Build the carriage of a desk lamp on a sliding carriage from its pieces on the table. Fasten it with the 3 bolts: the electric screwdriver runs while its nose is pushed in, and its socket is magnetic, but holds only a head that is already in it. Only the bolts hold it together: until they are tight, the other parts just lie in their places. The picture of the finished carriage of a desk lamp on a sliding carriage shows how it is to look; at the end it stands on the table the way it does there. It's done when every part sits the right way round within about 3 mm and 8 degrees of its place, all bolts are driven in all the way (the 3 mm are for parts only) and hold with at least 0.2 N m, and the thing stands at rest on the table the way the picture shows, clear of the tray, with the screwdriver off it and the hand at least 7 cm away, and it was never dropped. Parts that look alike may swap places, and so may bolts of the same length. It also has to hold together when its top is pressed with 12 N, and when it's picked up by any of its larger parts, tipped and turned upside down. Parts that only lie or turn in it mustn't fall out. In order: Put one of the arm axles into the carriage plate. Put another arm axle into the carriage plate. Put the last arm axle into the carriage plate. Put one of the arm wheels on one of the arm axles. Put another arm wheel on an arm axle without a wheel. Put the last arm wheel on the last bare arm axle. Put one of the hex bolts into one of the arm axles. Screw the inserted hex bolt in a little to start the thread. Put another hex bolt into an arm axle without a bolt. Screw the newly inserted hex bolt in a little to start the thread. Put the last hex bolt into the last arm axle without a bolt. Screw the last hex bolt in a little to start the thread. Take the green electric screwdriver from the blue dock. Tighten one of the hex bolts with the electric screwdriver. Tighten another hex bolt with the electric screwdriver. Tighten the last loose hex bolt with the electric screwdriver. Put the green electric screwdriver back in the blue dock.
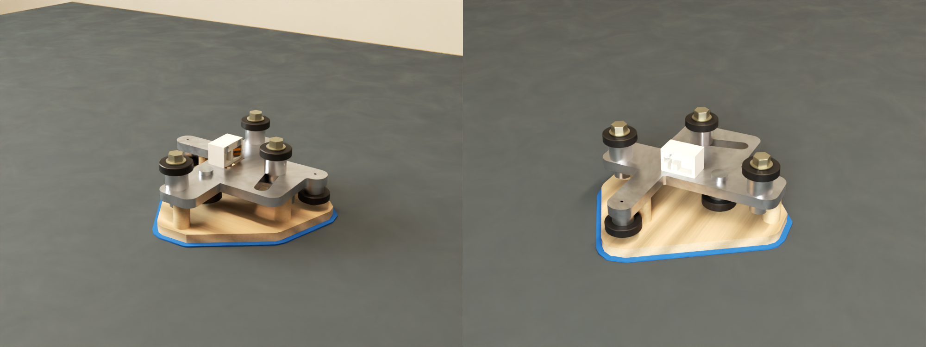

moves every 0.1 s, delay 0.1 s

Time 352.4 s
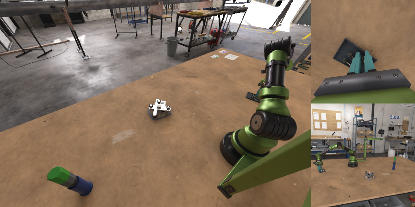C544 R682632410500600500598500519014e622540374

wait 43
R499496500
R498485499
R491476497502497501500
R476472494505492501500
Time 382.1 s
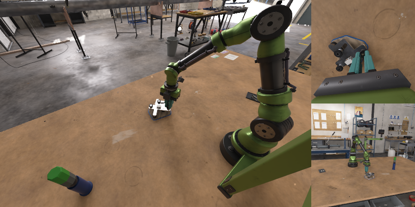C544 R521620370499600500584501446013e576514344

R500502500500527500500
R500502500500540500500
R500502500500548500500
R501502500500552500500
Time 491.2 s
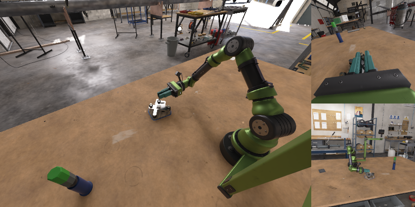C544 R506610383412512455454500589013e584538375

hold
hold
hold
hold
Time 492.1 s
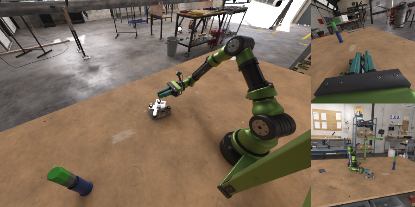C544 R506609383412513455455500589013e584538375

R497498498505500489500
R496498498506500487500
R496498498506500487500
R496499498506500487500
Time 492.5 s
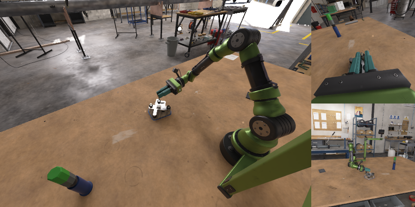C544 R505608382415531457454500589013e581530368

R497501498505500489500
R497502498505500491500
R498504499503500494500
R499505499
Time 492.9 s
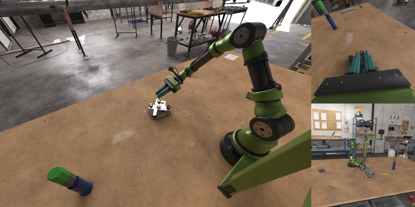C544 R504608382421547460455500589013e578524361

R500506500
R501505500
R500503500500500501500
R500502500500500502500
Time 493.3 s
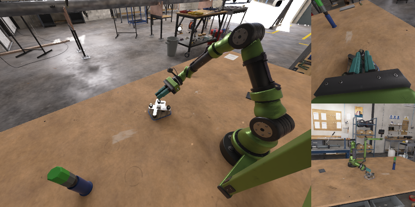C544 R504611381422547460454500589013e577525361

R499501500499500502500
hold
R500499500499500501500
R500499500499500502500
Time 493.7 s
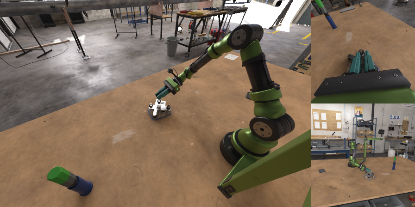C544 R503611381421545459454500589013e577526362

R500500500499500502500
R500500500499500502500
hold
R500500500499500502500
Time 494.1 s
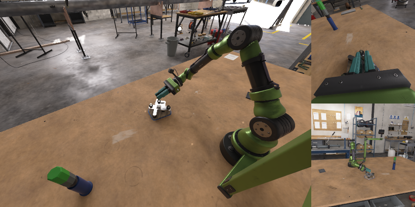C544 R503611381419542459455500589013e577527363

R501500500498500505500
R503499501496500508500
R505499502494500512500
R506499504492500517500
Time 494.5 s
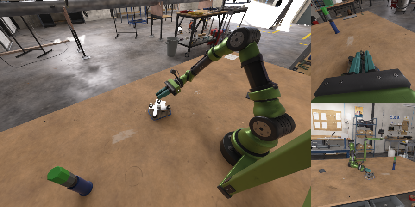C544 R504610382416533457455500589013e579529366

R505499503493500515500
R504501502495500510500
hold
hold
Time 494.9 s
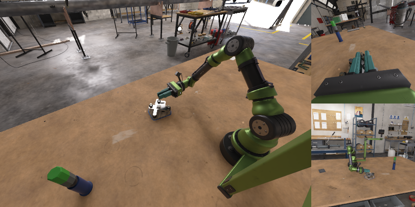C544 R506611383412513455455500589013e583538374

hold
hold
hold
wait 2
R500502500
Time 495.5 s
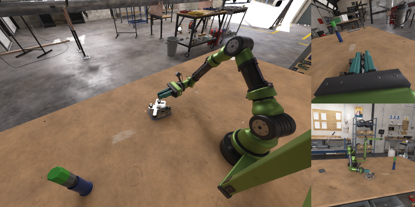C544 R506611383412513455455500589013e584538375

R501507501
R501510501
R501510500
R500508500
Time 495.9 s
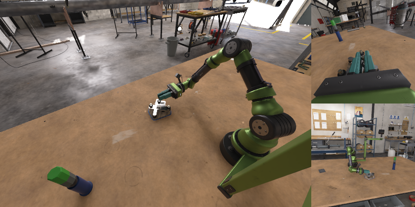C544 R506614383412513455454500589013e584540376

R500507501
R500506501
R501505500
R501503500
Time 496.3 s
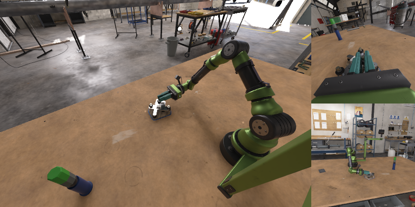C544 R506616383412513455455500589013e583542377

hold
hold
R500502501
R499502500
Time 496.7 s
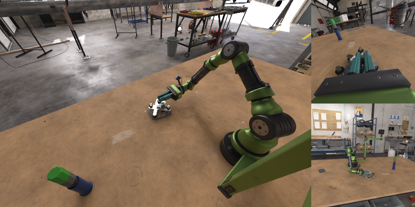C544 R507617383412513455455500589013e583543378

R499502499
hold
R500502498
R501502498
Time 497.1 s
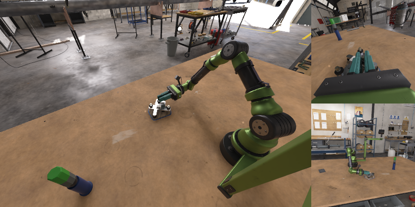C544 R506617383412513455455500589013e583543378

R502502498
R502502499
R502502501
hold
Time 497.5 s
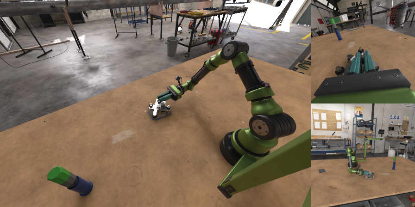C544 R506617383412513455455500589013e583543378

R501502501
R501502501500500499500
hold
R501501501
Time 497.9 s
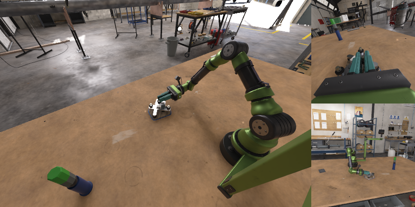C544 R506617383412512455454500589013e583543378

hold
hold
hold
R501501501500500500514
hold
